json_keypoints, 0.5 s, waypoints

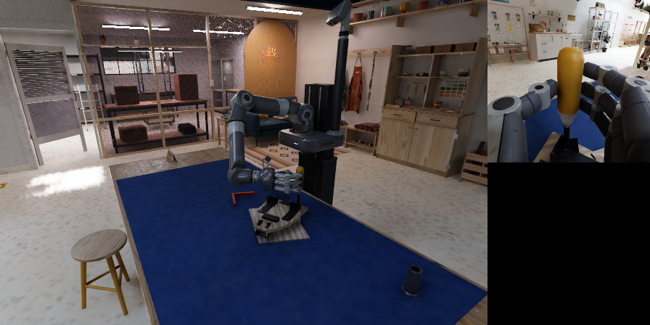R 372 349 219, -76 65 0, 65 76 0, 28, tips 0 -26 175, 30 25 177, 0 26 178, -30 26 178. Base. Camera 1134 1188 690, -47 -82 -33, -86 50 -2
{"arm": {"points": [463.6, 271.3, 218.4, 356.6, 330.8, 218.9, 388.0, 367.6, 218.7], "thumb": [0.0, -26.2, 174.7], "index": [30.3, 25.5, 177.2], "middle": [0.0, 25.5, 177.6], "ring": [-30.3, 25.6, 177.9]}, "base": [0.0, 0.0, 0.000]}

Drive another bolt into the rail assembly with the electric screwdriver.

{"arm": {"points": [463.1, 271.2, 212.6, 361.0, 336.4, 214.8, 382.8, 362.0, 214.7], "thumb": [0.0, -3.8, 166.3], "index": [30.3, 13.6, 174.0], "middle": [0.0, 11.6, 172.8], "ring": [-30.3, 12.0, 173.3]}}
